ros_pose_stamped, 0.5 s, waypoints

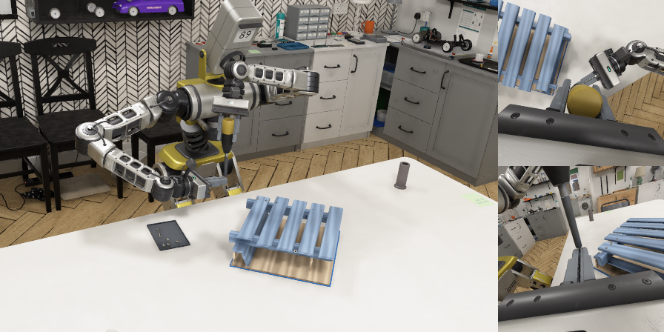R 360 -176 153, 4 100 -8, 100 -4 0, 2. L 365 -172 302, 31 -31 -90, -71 -70 0, 36. Base. Camera 1645 -1066 944, -72 55 -42, 58 81 7
right_pose: {position: {x: 0.3598, y: -0.1760, z: 0.1525}, orientation: {x: -0.530, y: -0.511, z: -0.489, w: 0.468}}
right_gripper: {position: 0.0018}
left_pose: {position: {x: 0.3651, y: -0.1723, z: 0.3019}, orientation: {x: 0.900, y: -0.375, z: 0.206, w: 0.084}}
left_gripper: {position: 0.0362}
base: {forward: 0.0000, left: 0.0000, turn_left: 0.000}

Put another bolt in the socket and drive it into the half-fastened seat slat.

right_pose: {position: {x: 0.3600, y: -0.1764, z: 0.1543}, orientation: {x: -0.529, y: -0.509, z: -0.489, w: 0.470}}
right_gripper: {position: 0.0002}
left_pose: {position: {x: 0.3651, y: -0.1723, z: 0.2959}, orientation: {x: 0.900, y: -0.376, z: 0.205, w: 0.083}}
left_gripper: {position: 0.0263}
base: {forward: 0.0000, left: 0.0001, turn_left: 0.000}
